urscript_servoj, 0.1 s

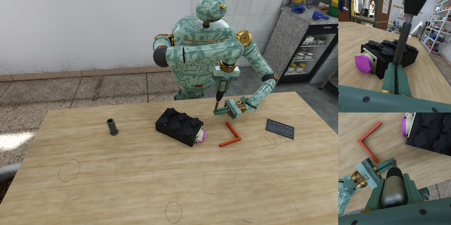R joints 118 10 -83 89 -119 123 47, 482 6 265, 1 0 -100, -16 -99 0, 34. L joints 51 42 -60 104 143 -39 108, 483 15 104, 9 -99 -10, -100 -10 0, 3. Torso joints 220. Base. Camera 1116 -328 797, -69 8 -72, 12 99 1
servoj([2.0600, 0.1798, -1.4502, 1.5506, -2.0775, 2.1521, 0.8224]) # right
rq_move(176) # right
servoj([0.8827, 0.7351, -1.0421, 1.8142, 2.4876, -0.6739, 1.8773]) # left
rq_move(247) # left
set_torso([0.220])
set_base([0.000, 0.000, 0.0000])

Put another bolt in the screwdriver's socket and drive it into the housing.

servoj([2.0539, 0.1770, -1.4538, 1.5534, -2.0810, 2.1484, 0.8277]) # right
rq_move(198) # right
servoj([0.8793, 0.7348, -1.0374, 1.8163, 2.4922, -0.6736, 1.8741]) # left
rq_move(245) # left
